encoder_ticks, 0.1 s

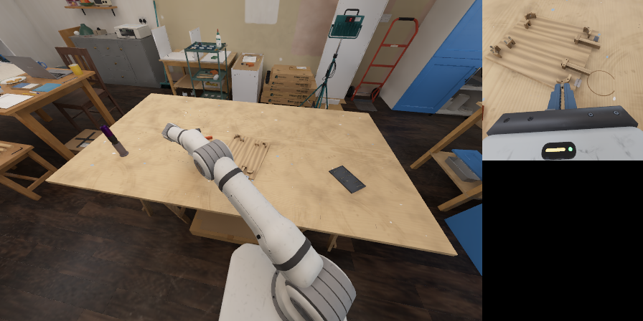R joints -52 68 45 -34 97 -49, 556 428 56, 16 -68 -71, -97 -26 3, 6. Torso joints 405. Base. Head 10 48. Camera 1 164 675, 66 12 -74, 18 -98 0
1462,2827,2557,1662,3151,1493,6,405,0,0,2048,2167,2593

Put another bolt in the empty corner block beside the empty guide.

1464,2827,2557,1663,3152,1491,0,405,0,0,2048,2167,2593
